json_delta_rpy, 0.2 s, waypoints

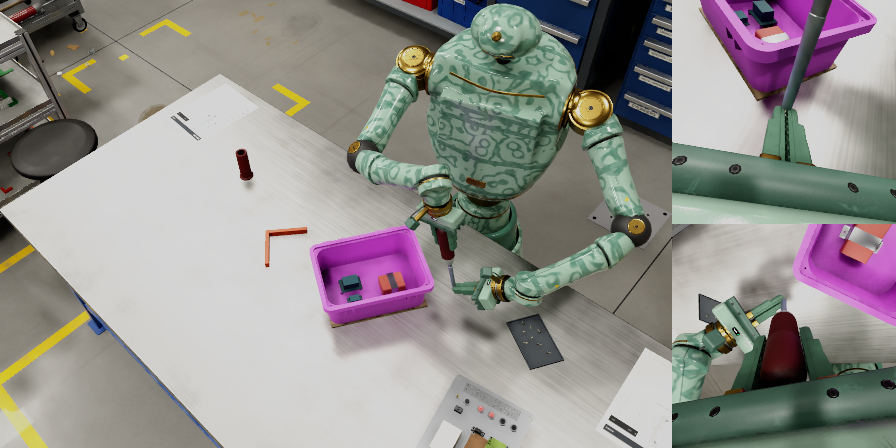R 478 24 261, 0 22 -98, -24 -95 -21, 35. L 478 75 84, 0 -84 -54, -100 0 0, 2. Base. Camera 1448 301 1521, -55 -34 -76, -47 88 -6

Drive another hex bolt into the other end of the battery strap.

{"right": {"position": {"x": -0.3, "y": 0.0, "z": 1.5}, "rotation": {"roll": -0.2, "pitch": 0.3, "yaw": -0.3}, "grip": 0.20}, "left": {"position": {"x": 0.5, "y": 0.2, "z": -0.8}, "rotation": {"roll": 0.6, "pitch": -0.4, "yaw": -0.2}, "grip": 0.15}, "base": {"forward": 0.1, "left": 0.7, "turn_left": 0.0}}
